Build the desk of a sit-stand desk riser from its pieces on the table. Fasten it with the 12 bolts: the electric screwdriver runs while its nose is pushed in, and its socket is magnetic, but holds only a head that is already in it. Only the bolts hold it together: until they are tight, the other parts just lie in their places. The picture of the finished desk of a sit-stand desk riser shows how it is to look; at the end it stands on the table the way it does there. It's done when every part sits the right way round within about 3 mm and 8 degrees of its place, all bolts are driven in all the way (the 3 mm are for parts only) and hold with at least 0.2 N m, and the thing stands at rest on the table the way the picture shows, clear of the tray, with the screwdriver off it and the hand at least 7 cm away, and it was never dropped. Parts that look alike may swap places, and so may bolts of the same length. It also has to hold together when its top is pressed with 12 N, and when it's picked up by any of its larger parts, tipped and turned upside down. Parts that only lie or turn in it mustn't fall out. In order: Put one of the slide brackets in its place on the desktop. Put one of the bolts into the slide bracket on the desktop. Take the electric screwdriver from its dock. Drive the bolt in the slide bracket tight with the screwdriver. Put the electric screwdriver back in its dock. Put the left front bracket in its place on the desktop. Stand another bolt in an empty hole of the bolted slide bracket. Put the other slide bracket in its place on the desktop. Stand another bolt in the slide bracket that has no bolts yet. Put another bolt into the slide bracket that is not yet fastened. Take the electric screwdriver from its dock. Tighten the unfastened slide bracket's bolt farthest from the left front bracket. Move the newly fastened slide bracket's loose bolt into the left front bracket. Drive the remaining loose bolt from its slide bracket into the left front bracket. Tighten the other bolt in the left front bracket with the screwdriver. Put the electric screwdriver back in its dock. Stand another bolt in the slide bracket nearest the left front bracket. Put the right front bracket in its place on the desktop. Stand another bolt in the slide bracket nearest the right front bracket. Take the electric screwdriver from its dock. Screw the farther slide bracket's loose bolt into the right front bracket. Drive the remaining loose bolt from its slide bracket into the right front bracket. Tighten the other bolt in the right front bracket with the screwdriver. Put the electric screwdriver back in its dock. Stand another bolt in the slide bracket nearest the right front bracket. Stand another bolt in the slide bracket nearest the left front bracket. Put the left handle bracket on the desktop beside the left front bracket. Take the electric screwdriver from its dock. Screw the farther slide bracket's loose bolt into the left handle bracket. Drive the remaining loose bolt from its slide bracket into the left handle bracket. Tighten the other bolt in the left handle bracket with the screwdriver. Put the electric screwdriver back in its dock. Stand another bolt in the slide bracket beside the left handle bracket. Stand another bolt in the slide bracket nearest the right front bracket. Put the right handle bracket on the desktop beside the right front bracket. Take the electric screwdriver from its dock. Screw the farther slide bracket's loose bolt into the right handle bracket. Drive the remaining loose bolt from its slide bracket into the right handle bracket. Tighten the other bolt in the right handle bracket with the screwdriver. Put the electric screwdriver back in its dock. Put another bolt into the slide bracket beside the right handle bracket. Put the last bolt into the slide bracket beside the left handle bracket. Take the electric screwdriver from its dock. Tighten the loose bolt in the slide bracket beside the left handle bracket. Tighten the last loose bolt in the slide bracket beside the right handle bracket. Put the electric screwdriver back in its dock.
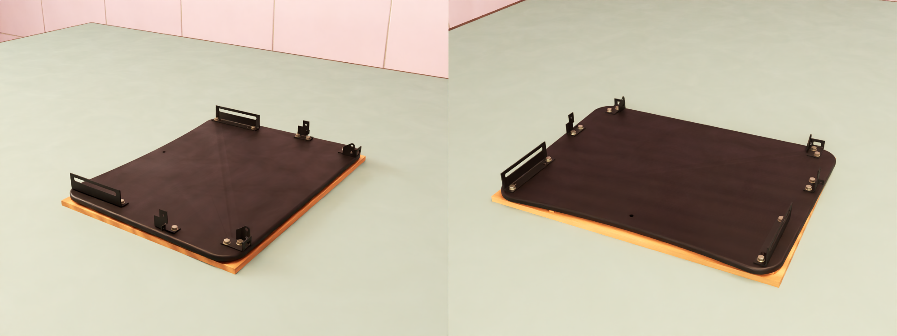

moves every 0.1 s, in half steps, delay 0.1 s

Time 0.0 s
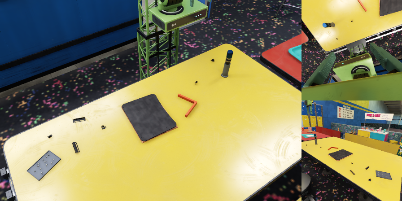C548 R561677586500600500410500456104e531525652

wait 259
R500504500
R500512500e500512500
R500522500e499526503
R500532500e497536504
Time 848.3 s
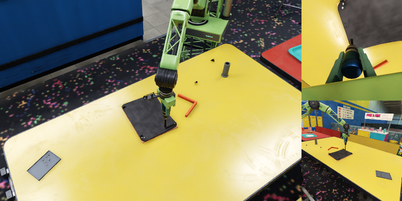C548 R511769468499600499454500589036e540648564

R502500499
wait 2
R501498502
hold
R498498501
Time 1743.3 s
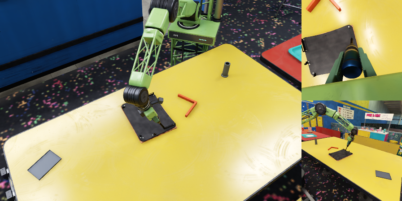C548 R498773461535592518545500411036e511662547

R497490504
R494492505
R494492505
hold
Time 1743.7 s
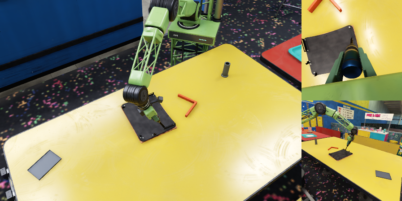C548 R497772462536592518545500411036e511661548

hold
hold
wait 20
R500494500
R496482502
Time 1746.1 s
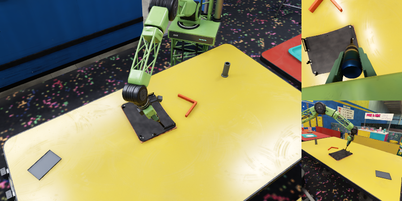C548 R497771462536592518545500411036e510660548

R492468506498500501500
R489460528496500506500
R485456552494500510500
R482456569491500513500
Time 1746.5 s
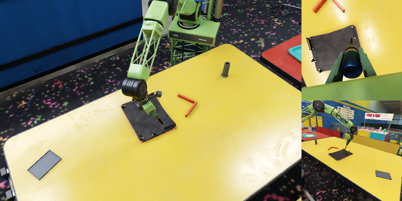C548 R495765466533593516545500411036e511655551

R478462579491500513500
R481468585492500515500
R481470589492500515500
R479476590492500515500
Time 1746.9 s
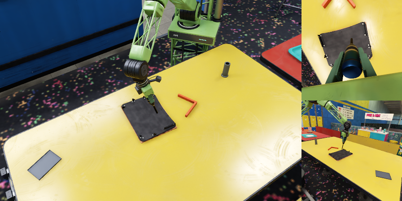C548 R491758484523597509545498411036e513635566

R475484592492500515500
R476494594494500516500
R479500594496500515500
R480508592495500513500
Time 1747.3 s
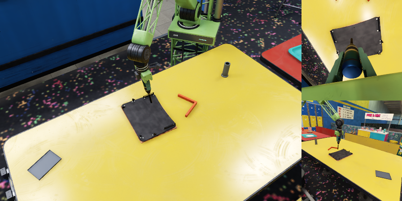C548 R486756504512599503545498411036e515619581

R478512588497500512500
R481516576499500512500
R484520559500500509500
R489520538
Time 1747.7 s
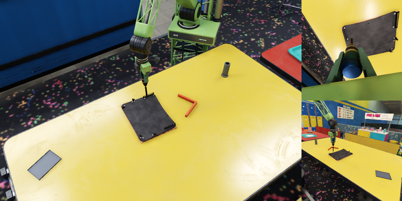C548 R482759522503600501546499411036e515611591

R494516520499500503500
R497510508501500502500
hold
hold
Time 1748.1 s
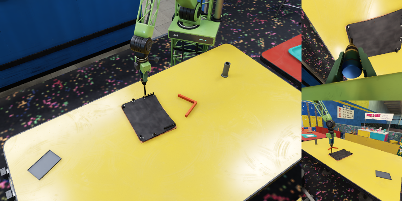C548 R481762526501600501545500411036e514610592

hold
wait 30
R497502499
R494504496
R494508496
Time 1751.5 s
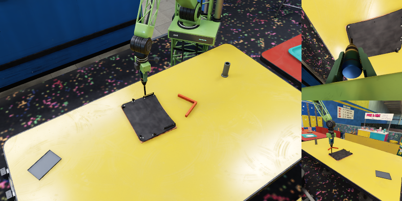C548 R480763526501600501545500411036e513610592

R495510498
R497512499
R499512498
R500510500
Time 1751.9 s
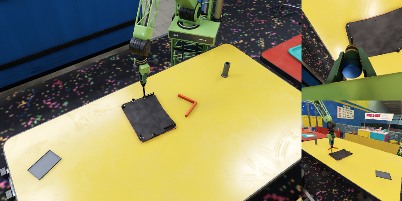C548 R479765525501600501545500411036e512612590

R498510501
R499512503
R501512502
R500508500
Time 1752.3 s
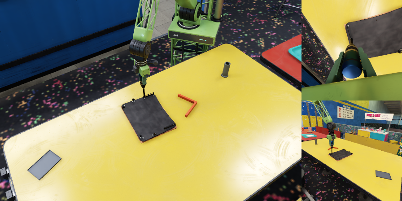C548 R479768525501600501545500411036e511614588

hold
hold
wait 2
R501498502
hold
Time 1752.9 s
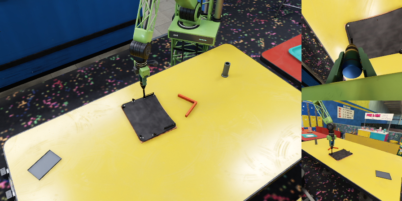C548 R479769525501600501545500411036e511614588

R498498501
hold
R497500499
R499500498
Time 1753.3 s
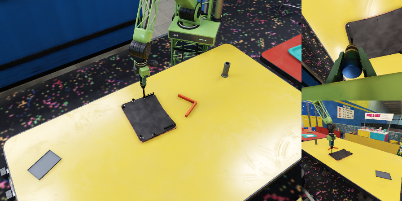C548 R479769525501600501545500411036e511614588

R502500499
hold
R503498501
hold
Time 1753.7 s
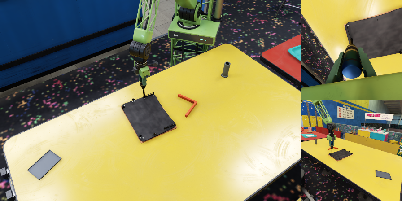C548 R479770525501600501545500411036e511614588

R501500502
hold
hold
R499498498
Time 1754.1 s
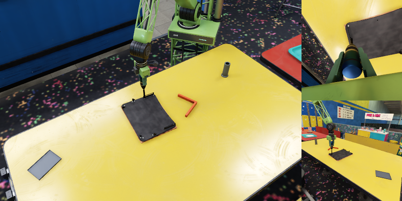C548 R479770525501600501545500411036e511614588

hold
hold
hold
R501500502
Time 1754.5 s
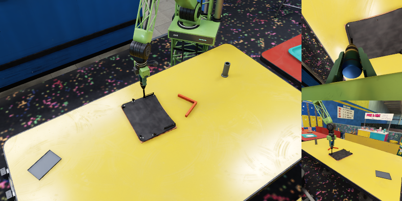C548 R479770525501600501545501411036e511615588

hold
hold
hold
hold
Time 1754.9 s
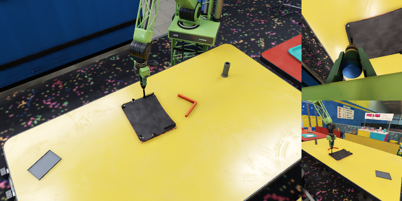C548 R479770525501600501545500411036e511614588

R500500500
hold
R500502500
hold
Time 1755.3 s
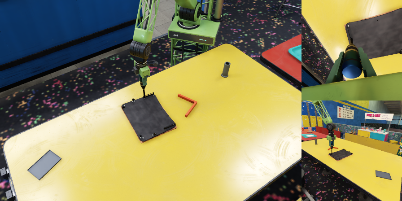C548 R479770525501600501545500411036e511614588

hold
hold
hold
hold
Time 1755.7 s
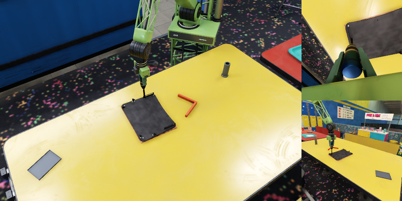C548 R479770525501600501545500411036e511614588

hold
hold
hold
R500500500
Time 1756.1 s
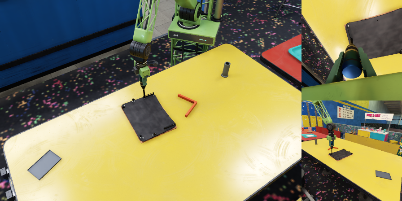C548 R479770525501600501545500411036e511614588

R500498500
R500496500500504500500
R500496500500518500500
R499498498500530500500
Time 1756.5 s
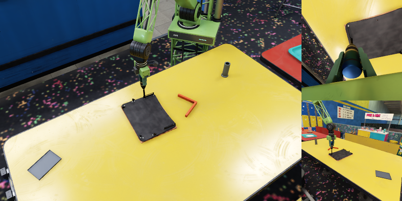C548 R479770525501600501544500410036e511614588

R499498498500536500500
R500498500501538502500
R503498501501538502500
R503498501500538500500
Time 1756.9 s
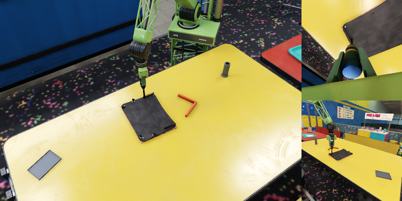C548 R479770525501600501520501402036e511614588

R501498502500538500500
R499498503500538500500
R498498501500538500500
R497500499500538500500
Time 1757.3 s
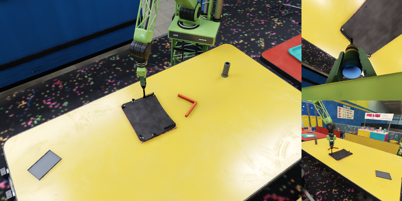C548 R479770526501600501492501400036e511614588

R499500498500538500500
R501498497500538500500
R502498499500538500500
R503500501500538500500
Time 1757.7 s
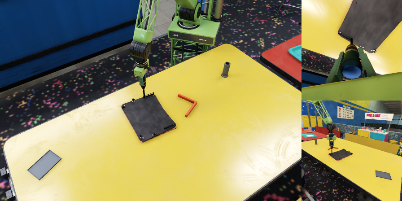C548 R479770526501600501463501407036e511614588

R504498503500536500500
R501498502502530499500
R498500501502502499500
R497500499500476500500
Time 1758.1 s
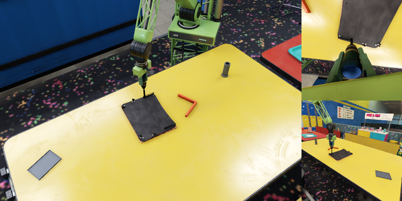C548 R479769526501600501440501420036e511614588

R497498499500464500500
R499498498500462500500
R499500498500462500500
R502500499498462501500
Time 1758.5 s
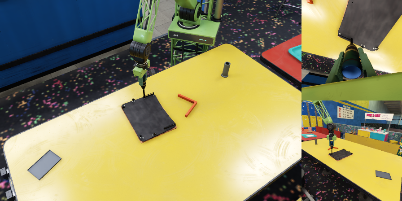C548 R479770526501600501460502409036e511615587

R503500501498462501500
R504500503500462500500
R501500502499462498500
R498500501499462498500
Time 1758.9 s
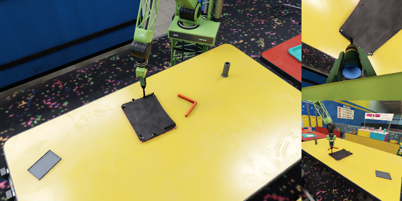C548 R479770526500600501487501401036e511614588

R498500501499462498500
R497500499500462500500
R499500498500462500500
R499500498500462500500
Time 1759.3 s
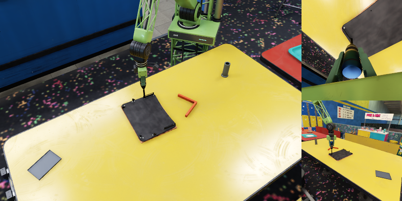C548 R479770526501600501516501401036e511614588

R499500498498462501500
R500500500498466501500
R500500500500480500500
hold
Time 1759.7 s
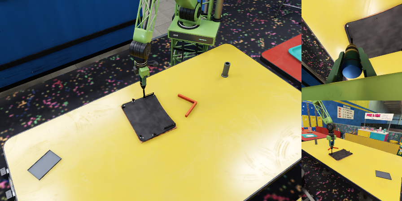C548 R479770525501600501543500410036e511614588

R500502500
hold
hold
hold
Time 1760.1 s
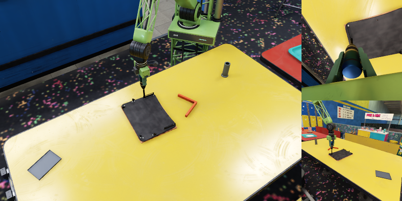C548 R479770525501600501545500411036e511614588

hold
hold
hold
hold
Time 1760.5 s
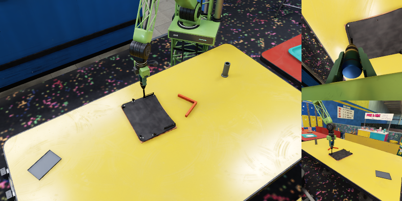C548 R479770525501600501545500411036e511615588

hold
hold
R500500500
R500498500
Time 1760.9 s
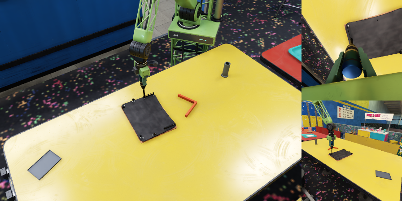C548 R479770525501600501545500411036e511614588

R500496500500506500500
R500496500500520500500
R500496500500532500500
R500498500501538502500
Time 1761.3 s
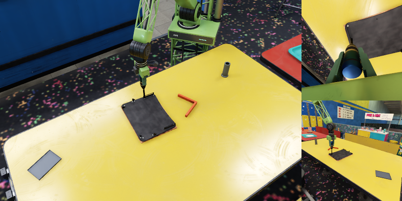C548 R479769525501600501539500408036e511614588

R502498499501538502500
R504498500500538500500
R503498501500538500500
R499498503500538500500
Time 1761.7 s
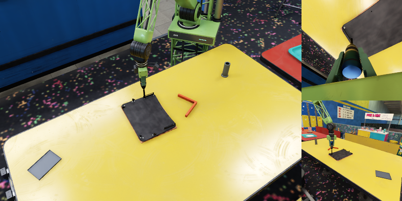C548 R479769525501600501512501401036e511614588

R498500501500538500500
R496498500500538500500
R497498499500538500500
R499498498500538500500
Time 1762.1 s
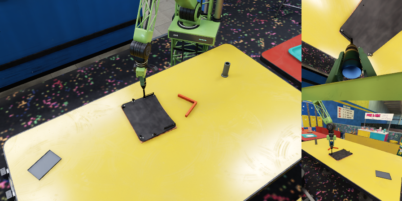C548 R479770526501600501483501401036e511614588

R502498499500538500500
R503498501501538502500
R503498501501536502500
R503500501500536500500
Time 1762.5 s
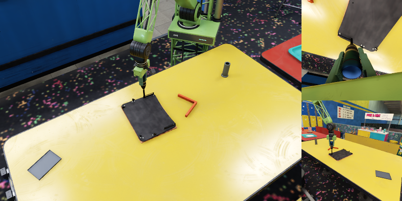C548 R479769526501600501455501411036e511614588

R499500503502526499500
R498498501500498500500
R497498499500472500500
R497498499500462500500
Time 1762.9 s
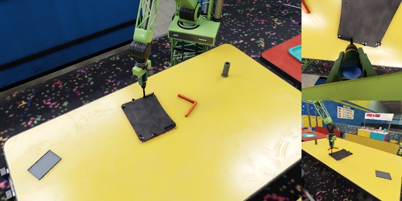C548 R479770526501600501442502418036e511614588

R498500496499462498500
R501500497499462498500
R503500501500462500500
R504500503498462501500
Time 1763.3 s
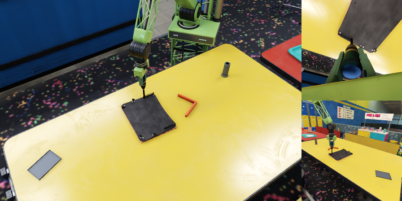C548 R479770526501600501468502405036e511615587

R504500503498462501500
R501500502500462500500
R499498498500462500500
R496496500499462498500
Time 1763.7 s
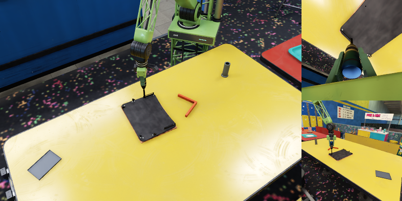C548 R479770526500600501496501400036e511614588

R497496499499462498500
R499498498500462500500
R501498497500462500500
R500498500498464501500
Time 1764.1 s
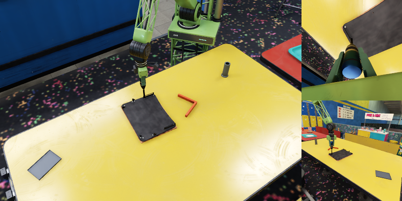C548 R479770525501600501525501403036e511614588

R500498500498470501500
R500500500498482501500
hold
hold
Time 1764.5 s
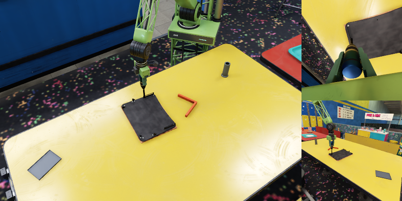C548 R479770525501600501545500411036e511614588

hold
hold
hold
hold
hold
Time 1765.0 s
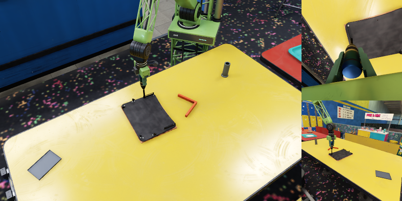C548 R479770525501600501546500411036e511614588

hold
hold
hold
hold
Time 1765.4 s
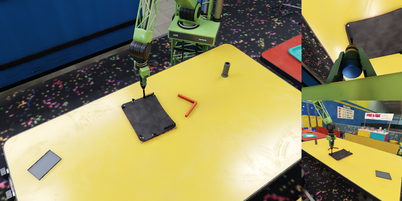C548 R479770525501600501546500411036e511614588

R500502500
R499506498
R499506498
R499506498
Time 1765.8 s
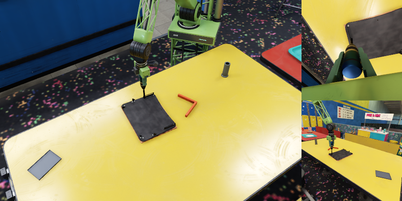C548 R479770525501600501545500411036e510615587

R500506500
hold
hold
R500506500
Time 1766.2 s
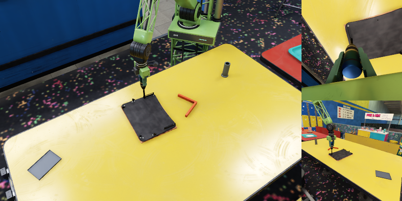C548 R479771525501600501546500411036e510615587

hold
hold
hold
hold
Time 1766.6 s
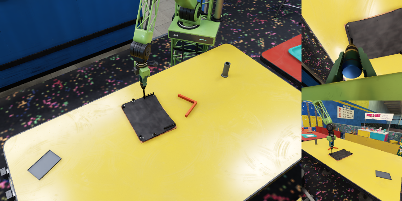C548 R479771525501600500545500411036e510615587

hold
R500506500
hold
R500506500
